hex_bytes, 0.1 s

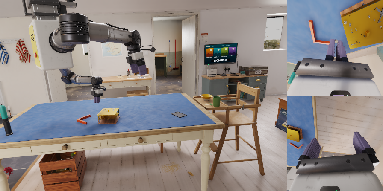R -32 134 992, 16 98 7, 42 0 -91, 94. L -413 432 1496, -6 99 -11, 79 -2 -61, 8. Base. Camera 587, -1 26 97, 100 5 0

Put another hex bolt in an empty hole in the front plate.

8008008008008008000007AE85A8088098558D3FF8800800800
